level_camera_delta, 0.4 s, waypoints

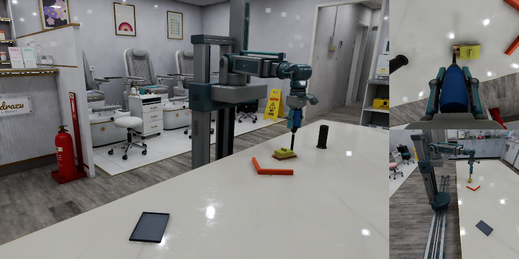R 444 282 1109, 0 100 -1, -91 0 -42, 36. Base. Camera 425, 0 27 96, 100 0 0

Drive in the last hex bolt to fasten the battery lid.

R500491500501500500484
